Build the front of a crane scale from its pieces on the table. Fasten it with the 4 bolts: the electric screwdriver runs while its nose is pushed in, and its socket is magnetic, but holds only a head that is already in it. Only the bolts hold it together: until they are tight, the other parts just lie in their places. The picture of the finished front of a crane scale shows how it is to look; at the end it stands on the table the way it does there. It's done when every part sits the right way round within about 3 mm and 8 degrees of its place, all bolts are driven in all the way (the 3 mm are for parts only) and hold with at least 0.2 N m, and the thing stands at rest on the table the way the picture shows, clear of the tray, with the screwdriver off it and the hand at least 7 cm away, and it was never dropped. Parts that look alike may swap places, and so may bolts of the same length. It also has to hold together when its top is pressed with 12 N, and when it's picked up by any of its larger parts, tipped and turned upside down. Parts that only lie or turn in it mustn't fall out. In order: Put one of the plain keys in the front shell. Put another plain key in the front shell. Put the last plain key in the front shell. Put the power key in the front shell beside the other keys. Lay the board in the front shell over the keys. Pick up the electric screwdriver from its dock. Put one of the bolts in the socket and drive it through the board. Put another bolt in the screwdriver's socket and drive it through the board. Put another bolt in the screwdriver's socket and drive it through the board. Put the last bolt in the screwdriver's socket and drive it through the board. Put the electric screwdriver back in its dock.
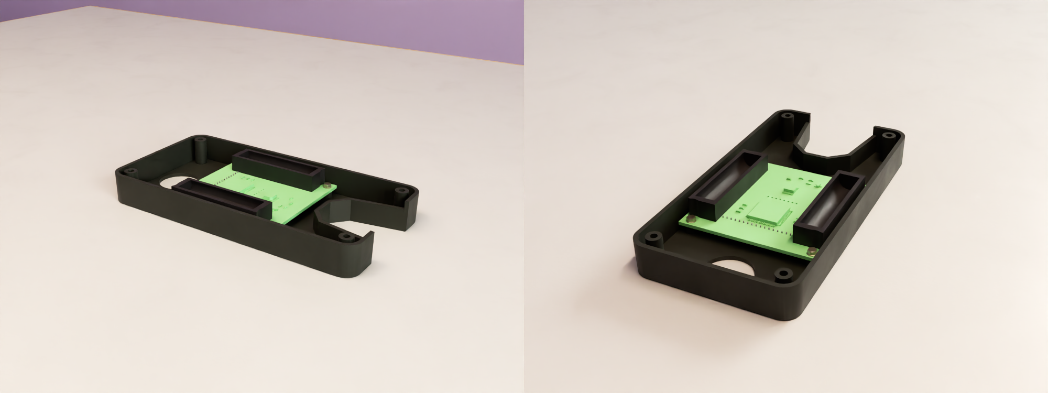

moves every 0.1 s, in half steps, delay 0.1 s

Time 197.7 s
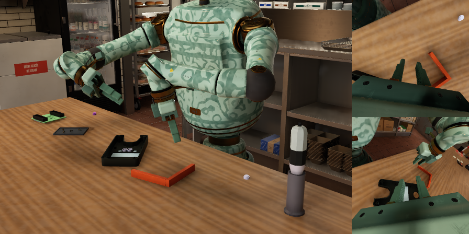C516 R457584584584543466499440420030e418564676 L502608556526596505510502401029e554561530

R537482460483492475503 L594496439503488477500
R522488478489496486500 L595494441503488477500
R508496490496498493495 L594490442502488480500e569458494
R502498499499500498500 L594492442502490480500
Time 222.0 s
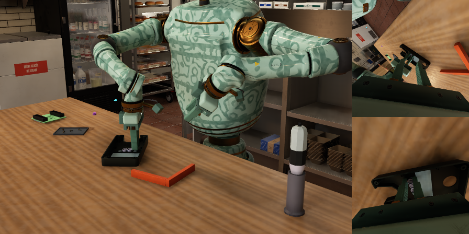C516 R466624582501600509492509401015e435549640 L508589559446567551484551416030e609545537

R498502501
R497500502
R497502502
hold
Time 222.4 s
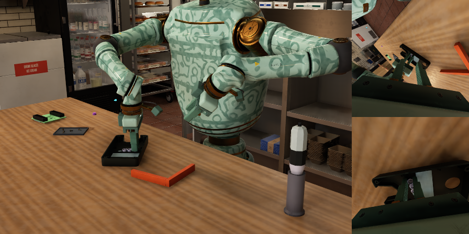C516 R466624582502599514493514401015e437549638 L508589560446567551484551416030e609545537

R500502500
R502502499
hold
R501502497
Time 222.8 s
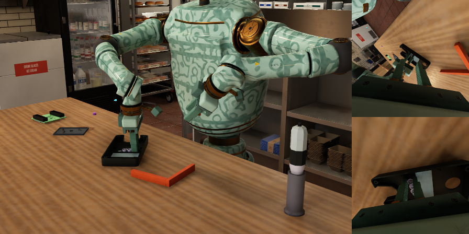C516 R465625582502599514493514401015e437549638 L508589560446567551484551416030e609545537

R500502496498500501500
R501502497494500501500
R500502500488500500500
R500502500484500500500
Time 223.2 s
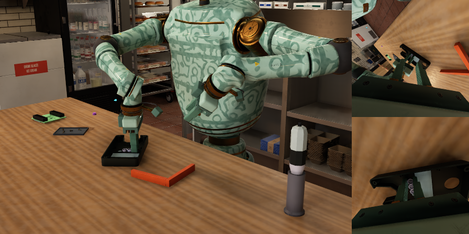C516 R465625581501599511493511401015e437549638 L508589560446567551484551416030e609545537

R499502503482500501500
R499502503487500501500
hold
hold
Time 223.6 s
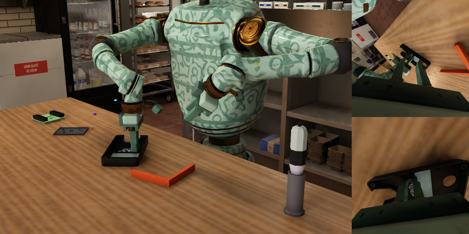C516 R465625581501600500493500400015e433551642 L508589560446567551484551416030e609545537

R501502502500500500500
hold
hold
hold
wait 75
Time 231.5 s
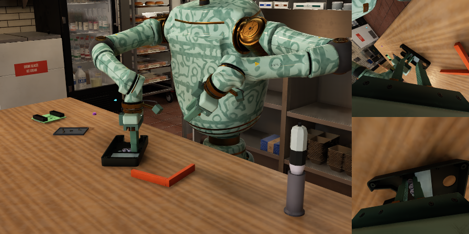C516 R465625581501600500493500400015e433551643 L508589560446567551484551416030e609545537

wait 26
R500502500500500500514
R500502500500500500507
hold
R501498502
hold
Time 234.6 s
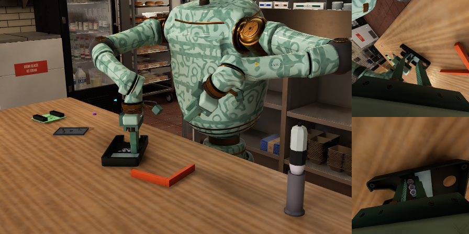C516 R465626581501600500493500400022e433551643 L508589560446567551484551416030e609545537

R500490500 L491496508499502503500
R500476500 L478492518499502505500
R500456500 L457490530496502509500
R501440502 L438486541494504513500
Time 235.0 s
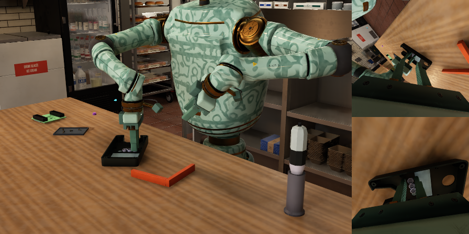C516 R465623581501600500493500400022e432549643 L506589561446566551483551416030e608547537

R492436518499506498500 L426484551493506516500
R480440540497514495504 L421484556493506516500
R468454563493520492500 L417484561491504517500
R463476582491526489500e438506599 L417482561492504518503e411548490
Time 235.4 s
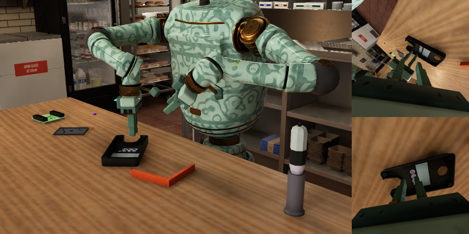C516 R464611585502600498488498401026e427542647 L491586571441563550474545414030e595559533

R462492592490528487500 L417482561492506518500
R461500595491528489500 L417484561492506518496
R461502595493530488500 L416484559492504518500
R459502592492530486503 L417482556492504518500
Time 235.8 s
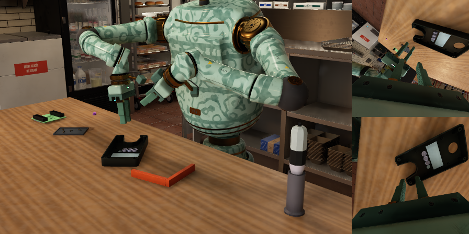C516 R455607603509599490469493405026e415544671 L473582584435558550465536413029e574570532

R457502593490530487500 L420484557491504517500
R455500592491530489496 L421488556491504517500
R456500591491530489500 L436492545494504513500
R459500587491528489500 L455494529496502509500
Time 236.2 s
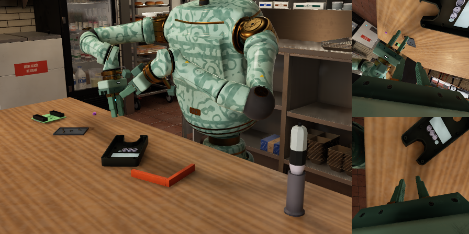C516 R446607623514597480448490415025e411547700 L455579596430552549458526413029e554576537

R460500586491528489500 L474494515497502506500
R462498590491528489500
R462498592490530487500
R460500593490530487505
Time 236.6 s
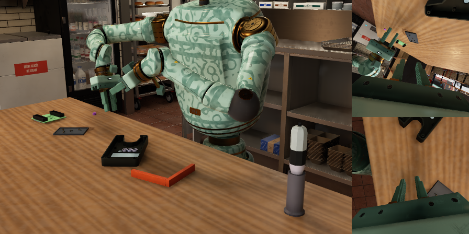C516 R438607641516594469430489429025e419546729 L449578600429550549456522413029e546578539

R459502592491528489500
R456502591491528489497
R455500592491530489500
R453496593491530489500
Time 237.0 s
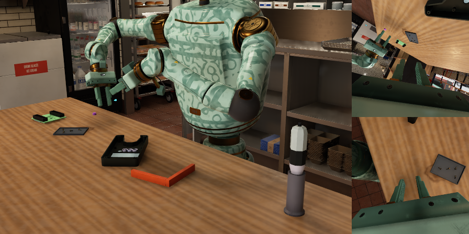C516 R429608661517590459416491447027e434539751 L449578600429550549456522413029e547578539

R454496590491528489500
R455498589490528487500e563482539
R458504586491528489500
R459514584491526489504
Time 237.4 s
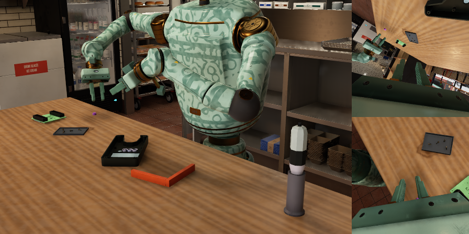C516 R419607680514585449406496467027e449533763 L449578600429550549456522413029e546578539

R468532563493520492500
R480554533
R489558509500504500497
R497548499
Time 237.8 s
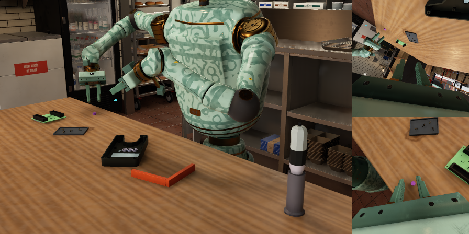C516 R412614693511581443402500481031e453533765 L449578600429550549456522413029e546578539

R502528499
hold
hold
hold
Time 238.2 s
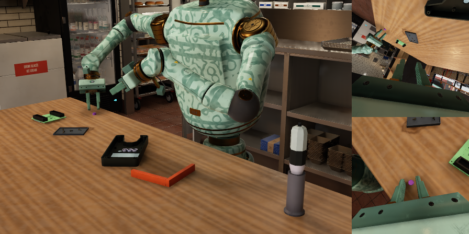C516 R411621693510581443402500482028e450535763 L449578600429550549456522413029e546578539

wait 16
R502502499
R502510496
R502518496
R503520498
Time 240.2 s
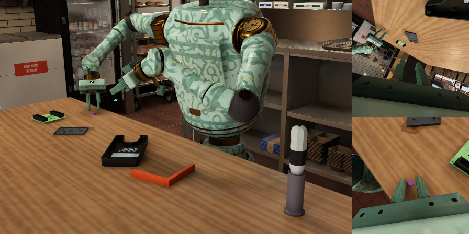C516 R412622693510582443402500482028e450535763 L449578600429550549456522413029e546578539

R503516501
hold
hold
hold
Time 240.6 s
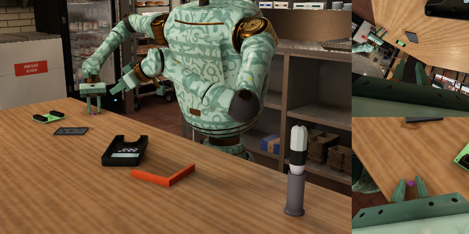C516 R412625692510582443402500482028e448536762 L449578600429550549456522413029e546578539

hold
hold
R500500500500500500472
hold
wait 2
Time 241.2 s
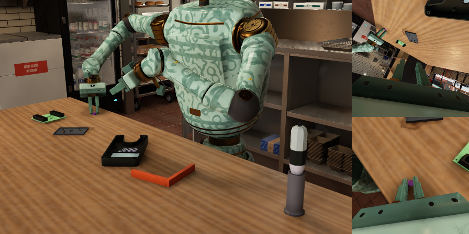C516 R412625692510582443402500482015e448536762 L449578600429550549456522413029e546578539

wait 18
R502492499
R502476499
R502452496501500497500e522494513
R504426491499502494500
R508420474498506480500
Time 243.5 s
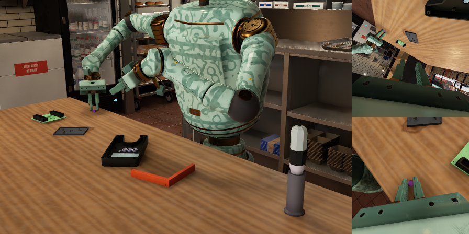C516 R412620692511582443402500482015e451535763 L449578600429550549456522413029e546578539

R521436448496510458500
R528458425494516443500
R532476416496518438500
R535480414495518436500
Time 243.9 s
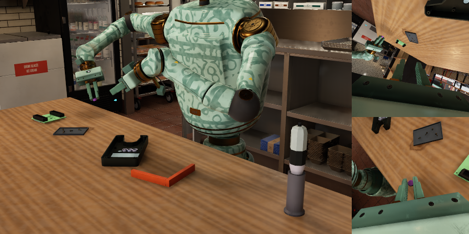C516 R416606682527575440404526489015e447535761 L449578600429550549456522413029e546578539

R531478412493518437500
R529476411493518437500
R529474411496520438500
R530474410496520438500
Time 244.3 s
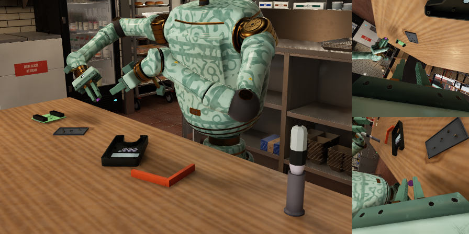C516 R422602663550554432426567499015e435541752 L449578600429550549456522413029e546578539

R531474412493520437500e461522449
R530476413493520437500 Le504506507
R527474412494520439500
R525476413496520438500
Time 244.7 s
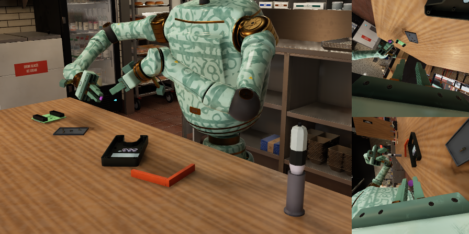C516 R428596644559525423464593503015e426546741 L449578600429550549456522413029e547578540

R522474415496520438500 L500498500
R521476418496520438500
R518476417496520438500e485540451
R517476418494520439500
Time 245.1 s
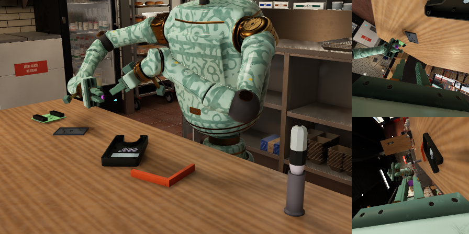C516 R433591626553496415511599502015e421554731 L449578600429550549456522413029e547578540

R519474422496520442500
R525474432498516453500
R533472446497510472500
R537474460500506488500
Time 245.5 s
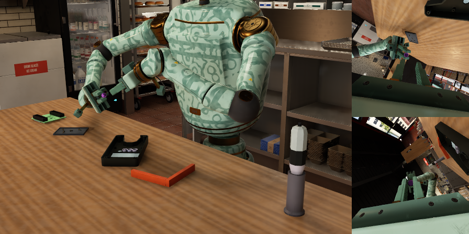C516 R437585609536474410550586496015e420564721 L449578600429550549456522413029e547579540

R533478473501502497500
R524486486
R513494495
hold
